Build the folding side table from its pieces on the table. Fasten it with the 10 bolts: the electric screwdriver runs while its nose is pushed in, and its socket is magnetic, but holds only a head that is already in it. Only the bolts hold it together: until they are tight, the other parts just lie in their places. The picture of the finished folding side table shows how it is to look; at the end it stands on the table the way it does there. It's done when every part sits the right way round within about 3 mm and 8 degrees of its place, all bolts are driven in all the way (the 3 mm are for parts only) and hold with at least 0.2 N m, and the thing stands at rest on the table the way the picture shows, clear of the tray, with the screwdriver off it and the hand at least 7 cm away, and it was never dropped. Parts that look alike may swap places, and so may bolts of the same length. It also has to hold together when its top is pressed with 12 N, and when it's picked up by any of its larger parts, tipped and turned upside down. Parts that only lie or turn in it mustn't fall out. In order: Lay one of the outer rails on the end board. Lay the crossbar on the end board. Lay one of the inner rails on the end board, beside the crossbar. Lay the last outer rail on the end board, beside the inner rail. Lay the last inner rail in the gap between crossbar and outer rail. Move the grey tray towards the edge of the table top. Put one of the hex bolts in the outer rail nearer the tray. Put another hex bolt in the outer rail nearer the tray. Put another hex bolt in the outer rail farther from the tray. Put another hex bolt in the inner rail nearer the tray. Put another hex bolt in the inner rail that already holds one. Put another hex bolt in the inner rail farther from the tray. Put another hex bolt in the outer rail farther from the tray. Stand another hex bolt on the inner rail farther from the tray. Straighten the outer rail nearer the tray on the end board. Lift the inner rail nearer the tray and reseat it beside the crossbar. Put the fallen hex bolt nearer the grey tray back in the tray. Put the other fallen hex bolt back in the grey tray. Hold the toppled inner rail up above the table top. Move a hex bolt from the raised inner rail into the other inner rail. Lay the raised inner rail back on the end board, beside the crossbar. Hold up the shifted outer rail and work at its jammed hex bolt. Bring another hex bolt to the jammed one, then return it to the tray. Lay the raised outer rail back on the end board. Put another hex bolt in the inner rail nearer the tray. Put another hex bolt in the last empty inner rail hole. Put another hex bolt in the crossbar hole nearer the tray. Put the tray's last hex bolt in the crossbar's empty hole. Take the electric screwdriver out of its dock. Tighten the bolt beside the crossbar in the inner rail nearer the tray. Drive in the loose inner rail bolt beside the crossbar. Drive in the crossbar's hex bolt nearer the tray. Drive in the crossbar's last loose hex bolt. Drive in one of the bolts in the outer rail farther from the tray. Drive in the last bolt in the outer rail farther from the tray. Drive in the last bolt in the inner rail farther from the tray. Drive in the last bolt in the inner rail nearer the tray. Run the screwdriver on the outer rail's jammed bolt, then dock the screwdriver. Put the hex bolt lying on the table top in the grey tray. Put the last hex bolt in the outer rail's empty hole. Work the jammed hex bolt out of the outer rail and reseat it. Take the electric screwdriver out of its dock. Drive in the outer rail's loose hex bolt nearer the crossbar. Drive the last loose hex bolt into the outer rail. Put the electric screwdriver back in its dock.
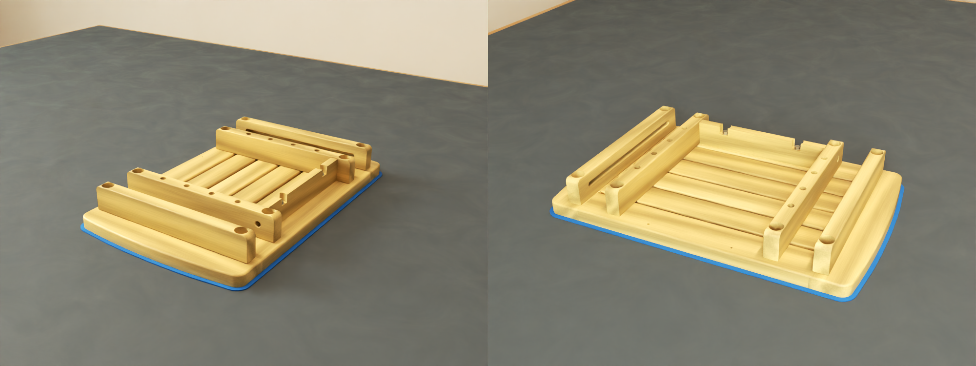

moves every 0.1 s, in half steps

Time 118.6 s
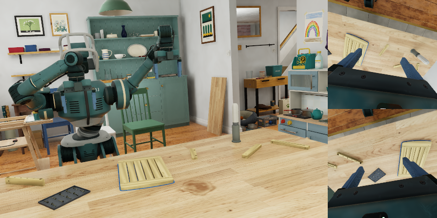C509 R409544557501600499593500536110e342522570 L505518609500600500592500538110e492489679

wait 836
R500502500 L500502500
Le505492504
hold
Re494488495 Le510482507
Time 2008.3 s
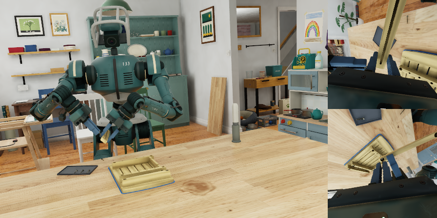C509 R426568551558581512504482598006e348547599 L430577559430571491571570509027e508563622

R493498500496498482500
R490502500495498474500
R490504500494496468500
R492506501494496465500
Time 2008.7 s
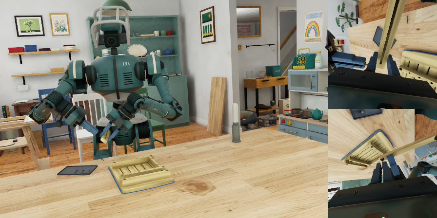C509 R424568551571570511499485599006e344551604 L430577559430571491571570509027e508563622

R493508500492498464500
R493510500492498464500
R494510501491498466500
R494508501491500466500
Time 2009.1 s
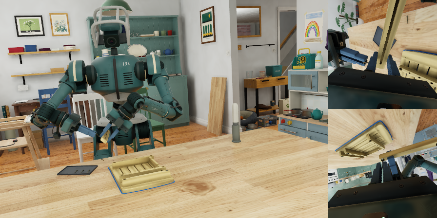C509 R423570551587549509494492599006e342559612 L430577559430571491571570509027e508563622

R496508499493500467500
R497510500491500468500
R500510500493502477500
R503506502496502485500
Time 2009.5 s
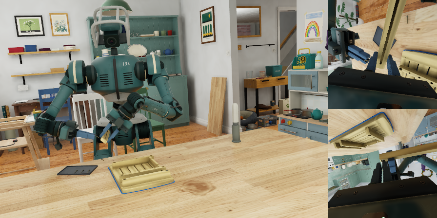C509 R422572551595529506494499600006e344565618 L430577559430571491571570509027e508563622

R504502501499500492500
hold
R500500500
hold
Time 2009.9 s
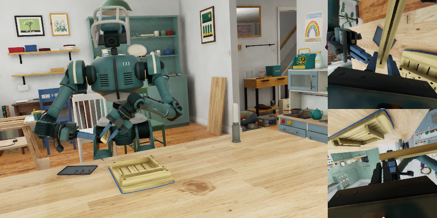C509 R423572551597525506494500600006e345566618 L430577559430571491571570509027e508563622

hold
hold
hold
hold
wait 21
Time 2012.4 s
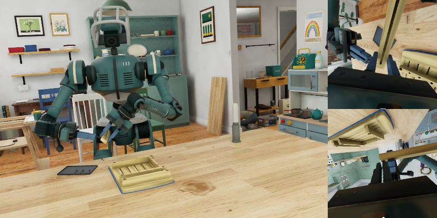C509 R422572551596526506493500600006e345566618 L430577559430571491571570509027e508563622

hold
hold
hold
hold
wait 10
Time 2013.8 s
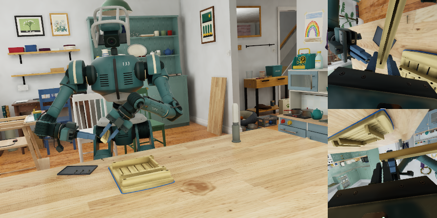C509 R422572551596526506493500600006e345566618 L430577559430571491571570509027e508563622

hold
hold
hold
hold
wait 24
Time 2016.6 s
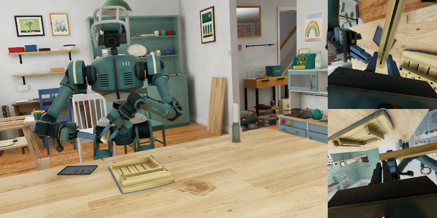C509 R422572551596526506493500600006e345566618 L430577559430571491571570509027e508563622

hold
hold
hold
hold
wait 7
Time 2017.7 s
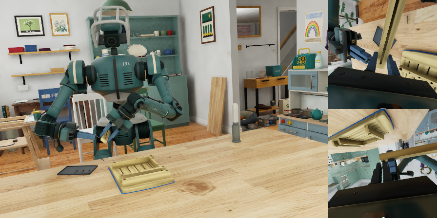C509 R422572551596526506493500600006e345566618 L430577559430571491571570509027e508563622

hold
hold
hold
hold
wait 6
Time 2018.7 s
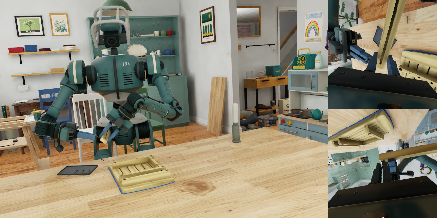C509 R422572551596526506493500600006e345566618 L430577559430571491571570509027e508563622

hold
hold
hold
hold
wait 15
